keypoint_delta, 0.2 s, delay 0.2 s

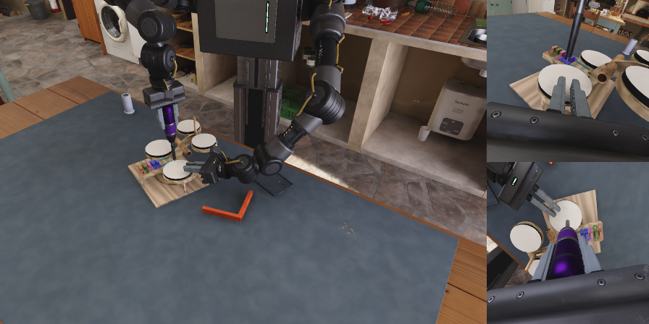R -228 556 898, 0 100 0, -82 0 -58, 34. L -181 725 888, -92 23 33, 34 0 94, 10. Camera 823, 0 62 78, 100 0 0

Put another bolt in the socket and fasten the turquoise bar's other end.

R441508510493501495508501506 L499508499502500505499500497
